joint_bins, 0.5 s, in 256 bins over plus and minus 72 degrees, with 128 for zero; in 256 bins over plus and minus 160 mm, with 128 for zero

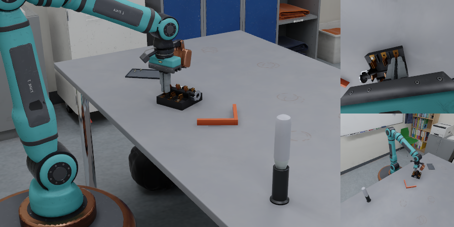R joints 30 -12 127 0 65 -21, 442 -220 54, 0 1 -100, 16 99 1, 4. Base. Camera -1161 -1178 764, 79 47 -40, 49 -87 -3

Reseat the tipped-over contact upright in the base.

128 128 128 128 128 128 13 128 128 128
